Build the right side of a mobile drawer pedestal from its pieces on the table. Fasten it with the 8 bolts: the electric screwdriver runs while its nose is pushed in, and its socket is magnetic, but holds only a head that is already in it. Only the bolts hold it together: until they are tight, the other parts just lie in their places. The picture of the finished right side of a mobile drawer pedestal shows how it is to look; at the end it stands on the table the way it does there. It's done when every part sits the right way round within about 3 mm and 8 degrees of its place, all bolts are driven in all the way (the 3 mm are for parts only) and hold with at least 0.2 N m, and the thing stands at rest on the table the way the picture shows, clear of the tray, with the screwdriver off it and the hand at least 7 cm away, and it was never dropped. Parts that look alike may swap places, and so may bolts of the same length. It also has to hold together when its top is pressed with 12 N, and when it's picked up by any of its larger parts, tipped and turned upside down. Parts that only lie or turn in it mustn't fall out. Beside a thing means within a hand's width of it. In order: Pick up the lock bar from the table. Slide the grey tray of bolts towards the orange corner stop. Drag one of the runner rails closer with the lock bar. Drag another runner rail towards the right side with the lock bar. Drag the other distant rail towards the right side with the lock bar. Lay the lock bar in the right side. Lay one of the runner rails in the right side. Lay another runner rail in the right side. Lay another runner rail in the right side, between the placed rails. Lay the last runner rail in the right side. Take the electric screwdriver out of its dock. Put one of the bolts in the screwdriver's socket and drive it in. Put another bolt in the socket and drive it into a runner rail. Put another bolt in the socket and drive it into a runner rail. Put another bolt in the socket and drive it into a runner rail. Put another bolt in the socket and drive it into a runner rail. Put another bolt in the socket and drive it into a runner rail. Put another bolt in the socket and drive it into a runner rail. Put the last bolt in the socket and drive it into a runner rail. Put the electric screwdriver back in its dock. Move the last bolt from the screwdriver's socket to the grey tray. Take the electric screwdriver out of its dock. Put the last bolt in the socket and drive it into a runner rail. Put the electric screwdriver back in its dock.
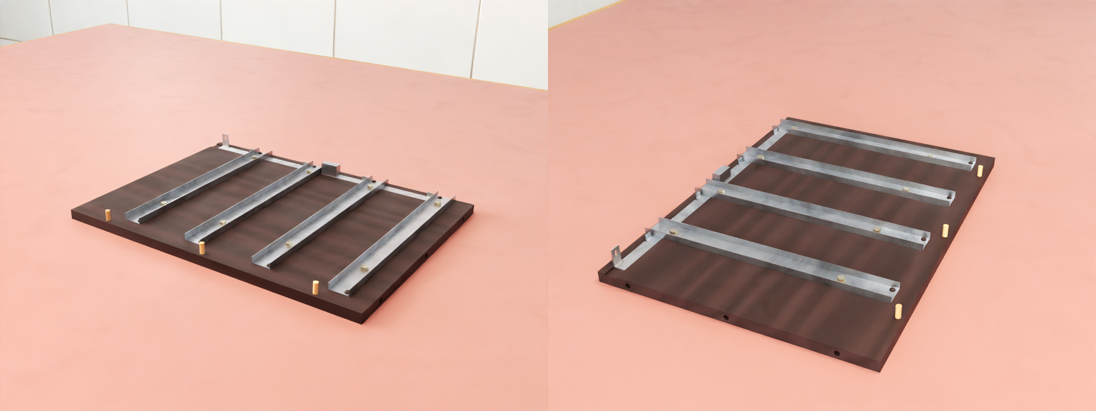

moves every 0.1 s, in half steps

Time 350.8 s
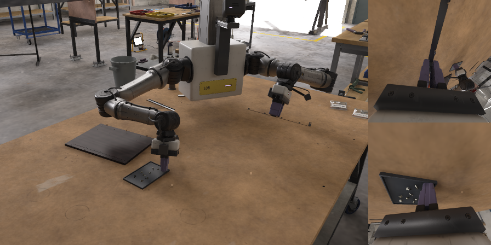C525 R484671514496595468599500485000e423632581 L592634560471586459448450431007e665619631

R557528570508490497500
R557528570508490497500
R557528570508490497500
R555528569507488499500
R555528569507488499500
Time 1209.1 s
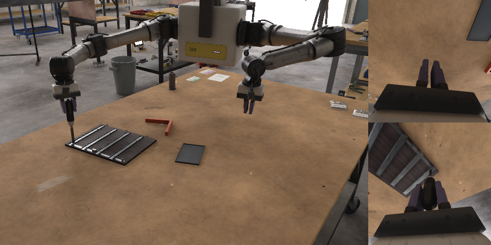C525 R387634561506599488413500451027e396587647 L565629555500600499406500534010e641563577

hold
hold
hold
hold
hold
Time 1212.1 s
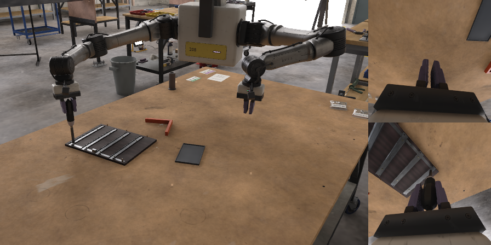C525 R387634561506599488413500451027e396587647 L565629555500600499406500534010e641563577

hold
hold
hold
hold
hold
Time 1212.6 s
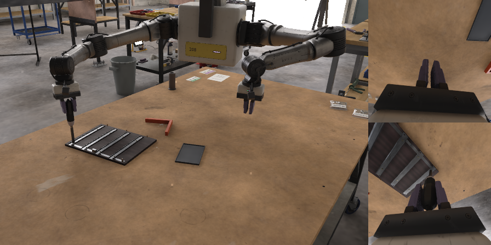C525 R387634561506599488413500451027e396587647 L565629555500600499406500534010e641563577

hold
hold
hold
hold
hold
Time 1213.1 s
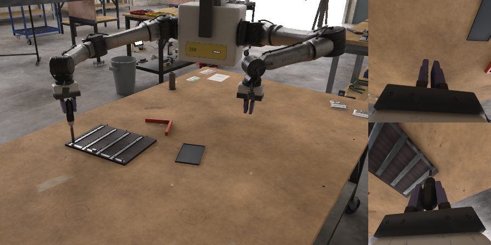C525 R387634561506599488413500451027e396587647 L565629555500600499406500534010e641563577

hold
hold
hold
R501504503
R500500504
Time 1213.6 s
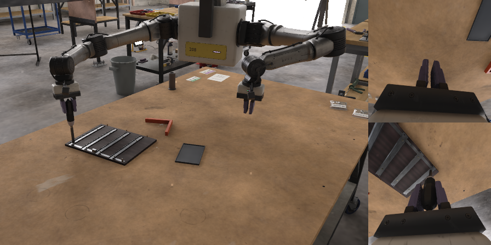C525 R387634561506599488413500451027e396587648 L565629555500600499406500534010e641563577

R498498504496500500500
R497496505495500497500
R496496509491500496500
R491498514487500494500
R487500523481500489500
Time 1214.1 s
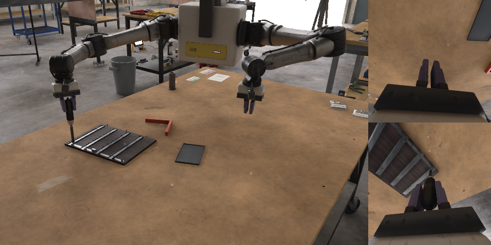C525 R386633562507598484413499451027e394588651 L565629555500600499406500534010e641563577

R484500532472500484500
R484504539468500480500
R484508543470500479500
R484512541468500480500
R484512537465500481500
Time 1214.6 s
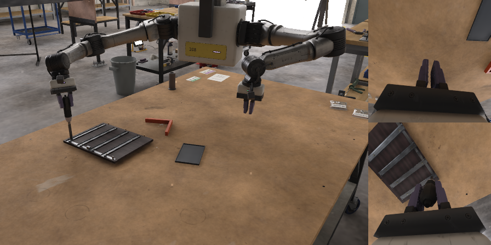C525 R381633570520591463413499451027e388591668 L565629555500600499406500534010e641563577

R483506536468500483500e483508572
R488492534472498484500
R498472528480498490500
R513452520
R538442514504500502500
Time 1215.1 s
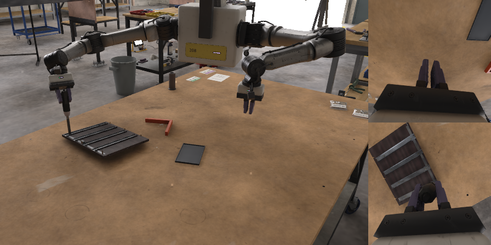C525 R379629578527581448413498451027e385591681 L565629555500600499406500534010e641563577

R565442513515500505500
R580446514523500507500
R582446513525500508500
R580442514524500510500
R577442515524498510500
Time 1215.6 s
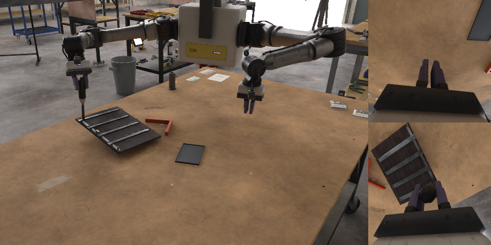C525 R397616582516593467413497451027e384584678 L565629555500600499406500534010e641563577

R574440516524500510500
R572440512522500509500e507470457
R557448510517500506500 Le500502500
R539460506510500503500e506480474
R521476503504500500500
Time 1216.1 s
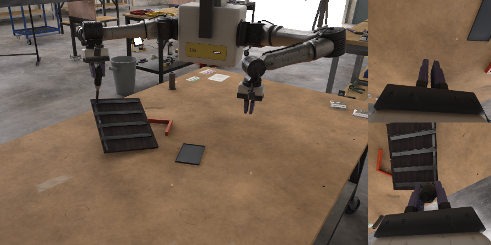C525 R412605585506599484413498451027e386579668 L565629555500600499406500534010e641563577

hold
hold
hold
hold
hold
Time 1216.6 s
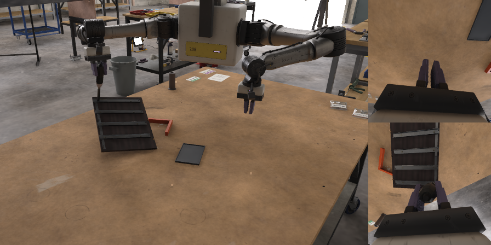C525 R414603586506599486413498451027e386578667 L565629555500600499406500534010e641563577

hold
hold
hold
hold
hold
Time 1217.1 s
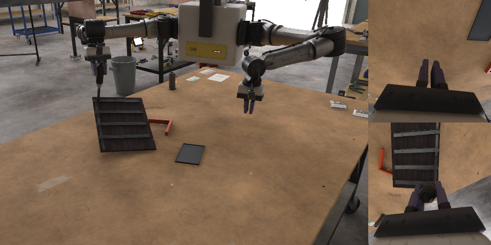C525 R414603586506599486413498451027e386578667 L565629555500600499406500534010e641563577

hold
hold
hold
hold
hold
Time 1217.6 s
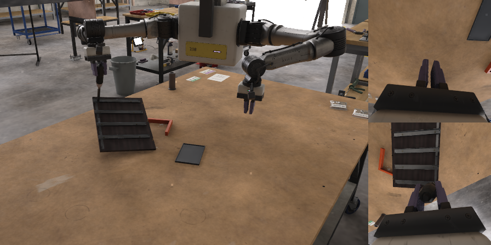C525 R414603585506599486413498451027e386578667 L565629555500600499406500534010e641563577

hold
hold
hold
hold
hold
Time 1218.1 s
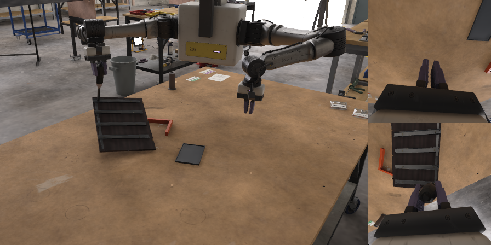C525 R414603585506599486413498451027e386578667 L565629555500600499406500534010e641563577

hold
hold
hold
hold
hold
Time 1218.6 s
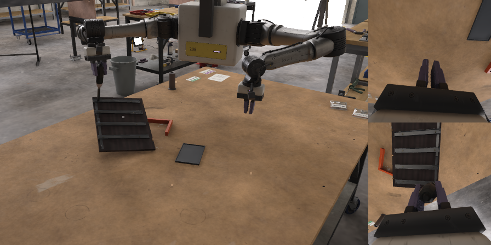C525 R414603586506599486413499451027e386578667 L565629555500600499406500534010e641563577

hold
hold
hold
hold
hold
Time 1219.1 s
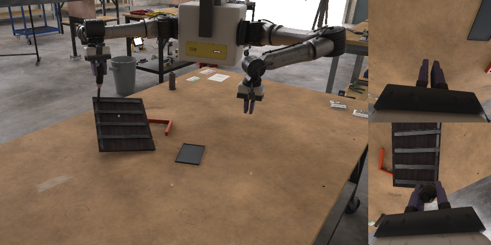C525 R414603585506599486413498451027e386578667 L565629555500600499406500534010e641563577

hold
hold
hold
hold
hold
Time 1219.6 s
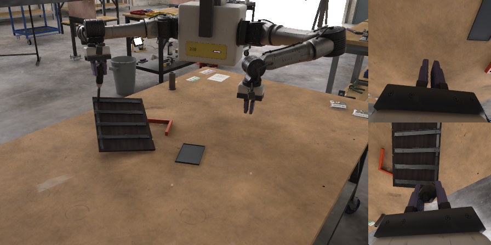C525 R414603586506599486413498451027e386578667 L565629555500600499406500534010e641563577

hold
hold
hold
hold
hold
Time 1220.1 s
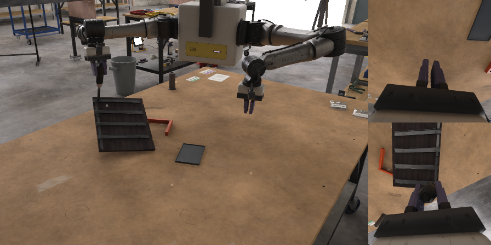C525 R414603586506599486413499451027e386578667 L565629555500600499406500534010e641563577

hold
hold
hold
hold
hold
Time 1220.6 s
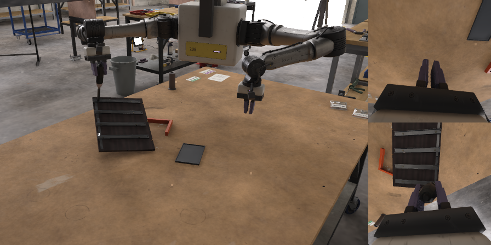C525 R414603585506599486413498451027e386578667 L565629555500600499406500534010e641563577

hold
hold
hold
hold
hold
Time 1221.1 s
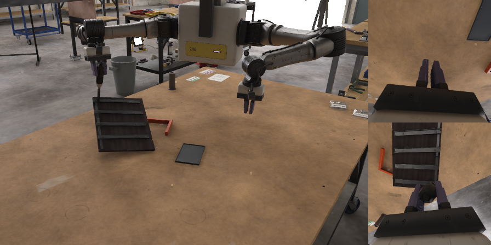C525 R414603586506599486413499451027e386578667 L565629555500600499406500534010e641563577

hold
hold
hold
hold
hold
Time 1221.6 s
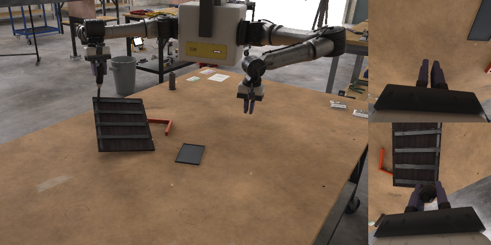C525 R414603586506599486413498451027e386578667 L565629555500600499406500534010e641563577

hold
hold
hold
hold
hold
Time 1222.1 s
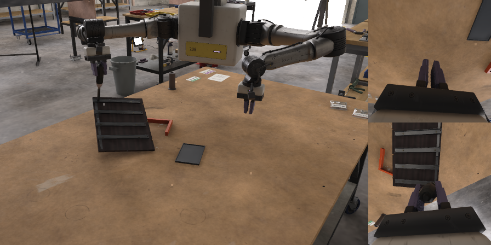C525 R414603586506599486413499451027e386578667 L565629555500600499406500534010e641563577

hold
hold
hold
hold
hold
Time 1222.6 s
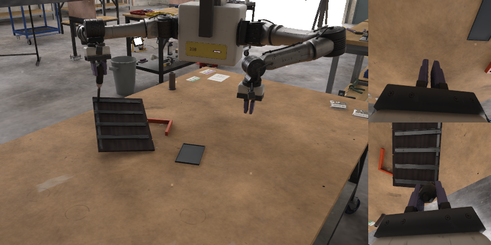C525 R414603585506599486413498451027e386578667 L565629555500600499406500534010e641563577

hold
hold
hold
hold
hold
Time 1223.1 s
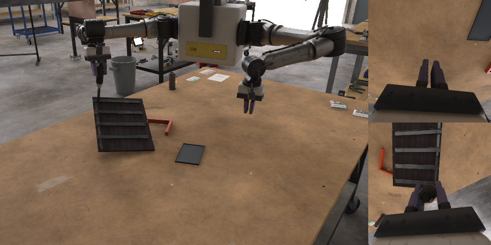C525 R414603586506599486413498451027e386578667 L565629555500600499406500534010e641563577

hold
hold
hold
hold
hold
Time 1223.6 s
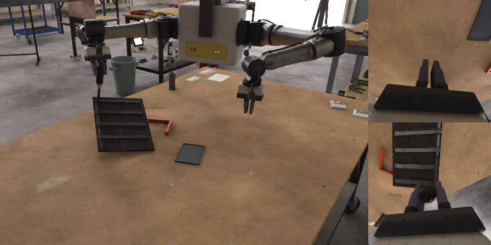C525 R414603586506599486413499451027e386578667 L565629555500600499406500534010e641563577

hold
hold
hold
hold
hold
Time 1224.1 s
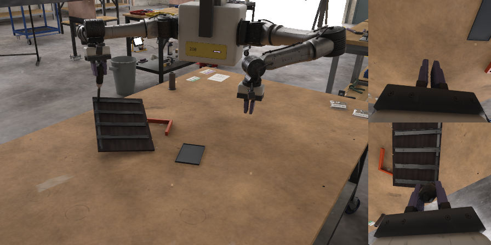C525 R414603585506599486413498451027e386578667 L565629555500600499406500534010e641563577

hold
hold
hold
hold
hold
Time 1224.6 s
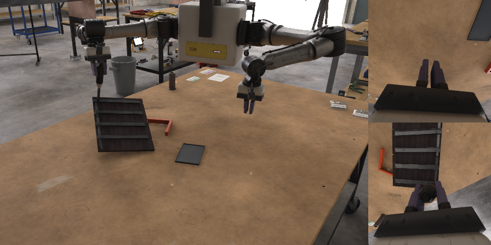C525 R414603586506599486413498451027e386578667 L565629555500600499406500534010e641563577

hold
R498496499
R494500499497498496500
R490506497497496496500
R487508498495496496500
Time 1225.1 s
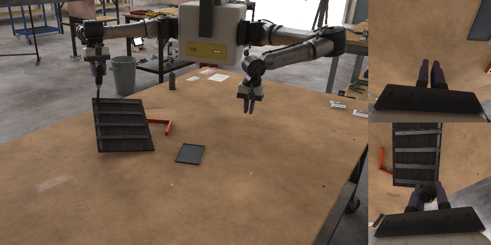C525 R413604585507599485414499450027e386578668 L565629555500600499406500534010e641563577

R486508498495496496500
R486508498495494496500
R485508495495494496500
R482508496494494495500
R480510495495494493500
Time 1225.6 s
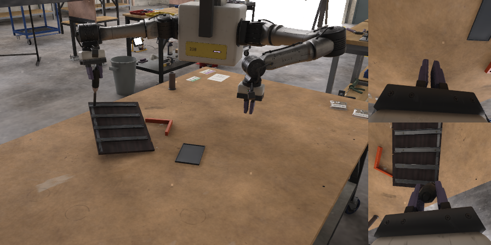C525 R409607585511598482417499445027e385580671 L565629555500600499406500534010e641563577

R478514494495492493500
R477514493495490493500
R476514490493490492500
R474516490493492492500
R475518488493490492500
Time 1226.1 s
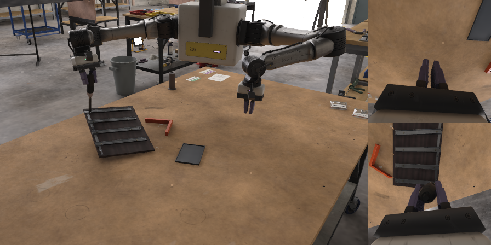C525 R403612583519596478422501438027e385582673 L565629555500600499406500534010e641563577

R475518488495490493500
R476518486495490493500
R476518486493490492500
R476520486495492493500
R477518484495492491500
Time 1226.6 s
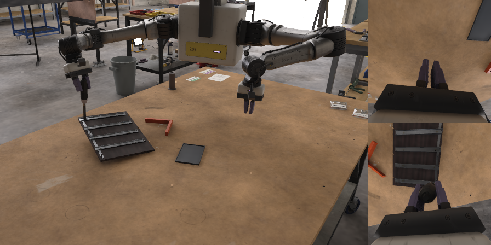C525 R398618580526593475427502431027e386585672 L565629555500600499406500534010e641563577

R477518482495492493500
R479516483495490493500
R483516485495492493500
R483514485495494493500
R485514486496494494500
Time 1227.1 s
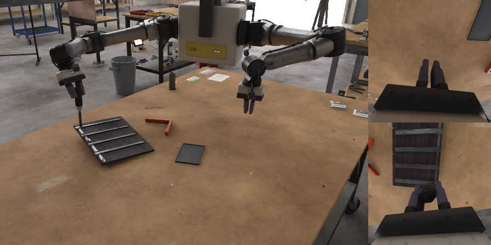C525 R392624575534590474434503425027e387589668 L565629555500600499406500534010e641563577

R486514489496494494500
R487514494496496494500
R488510497496498494500
R491508500496498494500
R491508500498500495500
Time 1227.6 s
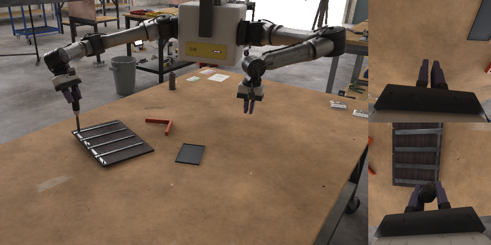C525 R389628574539588472437503422027e388591666 L565629555500600499406500534010e641563577

R492510503498500495500
R491510505498500495500
R491508505496500494500
R492506503
hold
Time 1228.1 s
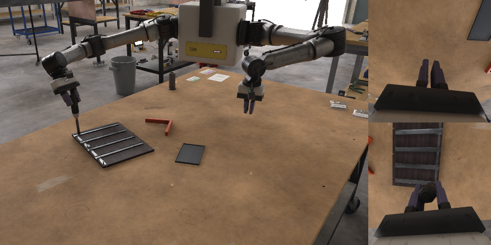C525 R388631575542586471437504422027e388593667 L565629555500600499406500534010e641563577

hold
hold
hold
hold
hold
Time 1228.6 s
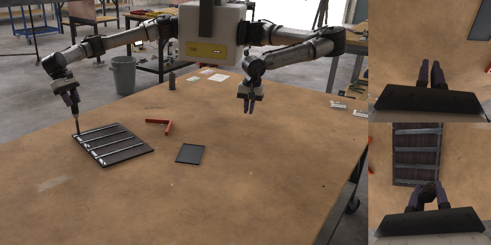C525 R388632575542586471437504422027e388593667 L565629555500600499406500534010e641563577

hold
hold
R498496499499500497500
hold
hold
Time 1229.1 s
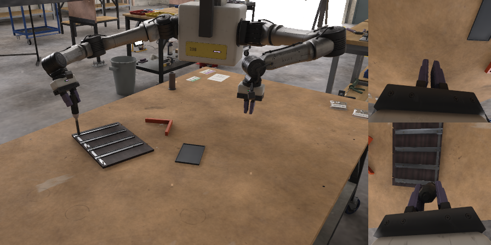C525 R388632575542586471437505422027e389593667 L565629555500600499406500534010e641563577

hold
hold
hold
hold
hold
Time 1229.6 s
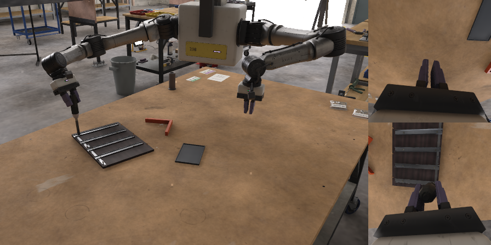C525 R388632575542586471437504422027e389593667 L565629555500600499406500534010e641563577

hold
hold
hold
hold
hold
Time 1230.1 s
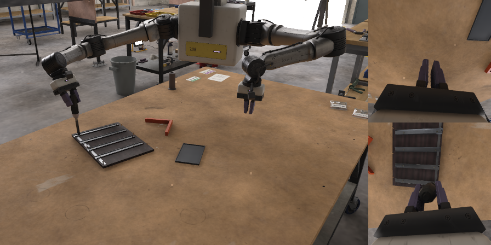C525 R388632575542586471437504422027e389593667 L565629555500600499406500534010e641563577

hold
hold
hold
hold
hold
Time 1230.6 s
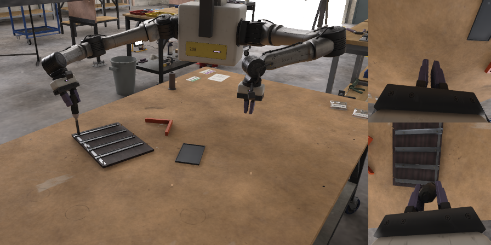C525 R388632575542586471437504422027e389593667 L565629555500600499406500534010e641563577

hold
hold
hold
hold
hold
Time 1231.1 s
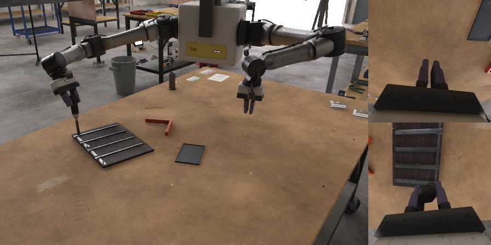C525 R388632575542586471437505422027e389593667 L565629555500600499406500534010e641563577

hold
hold
hold
hold
hold
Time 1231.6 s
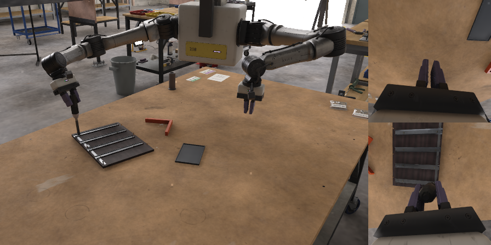C525 R388632575542586471437504422027e389593667 L565629555500600499406500534010e641563577

hold
hold
hold
L498500499498502499490
R500498500 L492504498498506499500
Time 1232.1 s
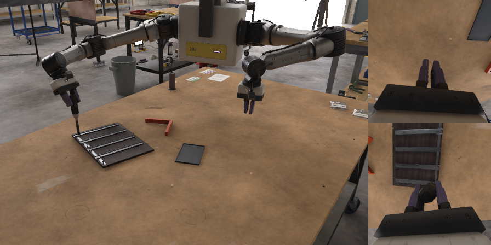C525 R388632575542586471437505422027e389593667 L565629555500600499406501535010e641563577

R499500502 L483506498496514500500
R497502501497500496500 L470510497493526501500
R497500501 L458514495489538499500
R497500501 L440520491485550499500
L426522487480560499500
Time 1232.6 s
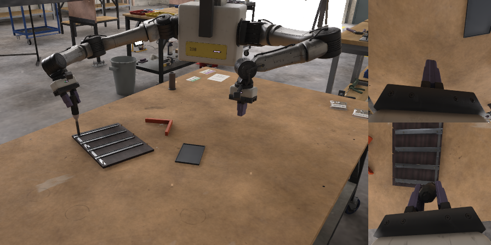C525 R387633575542586470437504422027e388593668 L558632554500600493416504554000e633563572

R497500501497500496500 L415524488479570499500e425500462
Re497496505 L411526490478576496500
L408524493476578495500
R500498500 L407524495477576493500
L404524496477576493500e412502475
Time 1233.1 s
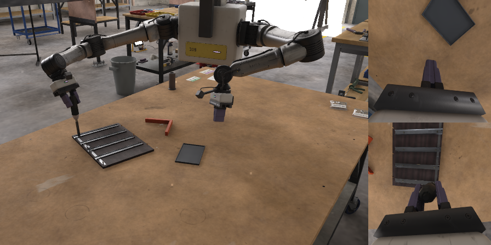C525 R387633575543585470437505422027e388593668 L532638552491596474473523593000e613564563

L404524496475576492500
L405524499473574491500
R500498500496500498500 L404522500472574489500
L402522501472574489500e409500491
L401518503472574489500
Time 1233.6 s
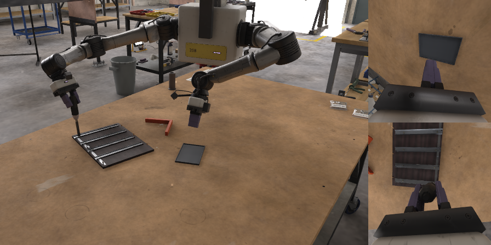C525 R387633575543585470437505422027e388593668 L507645552478590462538543582000e589565559

L399516507470574488500
L396520512469572487500e404500509
Re499506502 L396514514466572488500
L396512517466572488500
L396508518464570487500
